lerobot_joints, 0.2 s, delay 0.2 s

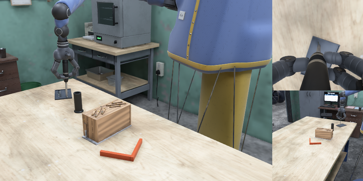R joints 105 49 -120 109 -69 2 140, 720 -339 119, 1 0 -100, 99 12 1, 16, tips 0 -24 159, 15 18 159, -15 12 159. Torso joints 700. Base. Camera 939 1100 593, -39 -85 -37, -91 41 0
{"j1.pos": 105.2, "j2.pos": 49.2, "j3.pos": -120.3, "j4.pos": 108.6, "j5.pos": -69.2, "j6.pos": 2.5, "j7.pos": 140.4, "grip.pos": 11, "thumb_x.pos": 0.0, "thumb_y.pos": -23.8, "thumb_z.pos": 158.7, "index_x.pos": 15.2, "index_y.pos": 18.2, "index_z.pos": 159.0, "middle_x.pos": -15.2, "middle_y.pos": 11.6, "middle_z.pos": 159.2, "t1.pos": 700.1, "forward.pos": 0.0, "left.pos": 0.0, "turn_left.pos": 0.0}

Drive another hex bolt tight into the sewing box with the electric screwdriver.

{"j1.pos": 104.3, "j2.pos": 50.1, "j3.pos": -119.2, "j4.pos": 110.1, "j5.pos": -70.0, "j6.pos": 1.4, "j7.pos": 154.8, "grip.pos": 1, "thumb_x.pos": 0.0, "thumb_y.pos": -10.8, "thumb_z.pos": 151.7, "index_x.pos": 15.2, "index_y.pos": 4.4, "index_z.pos": 152.1, "middle_x.pos": -15.2, "middle_y.pos": 4.9, "middle_z.pos": 155.7, "t1.pos": 702.4, "forward.pos": 0.0, "left.pos": 0.0, "turn_left.pos": 0.0}
